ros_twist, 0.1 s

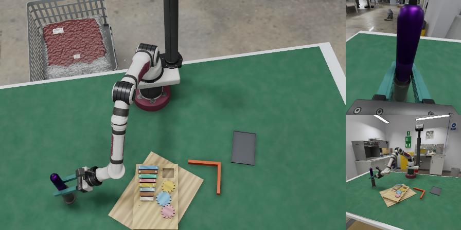R 422 -398 120, 0 -93 -37, -100 0 0, 31. Camera 978 -49 1504, -50 7 -87, 16 99 -1

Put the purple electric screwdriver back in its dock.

twist: {linear: {x: 0.000, y: 0.000, z: 0.000}, angular: {x: 0.00, y: 0.00, z: 0.00}}
gripper: {position: 0.052}
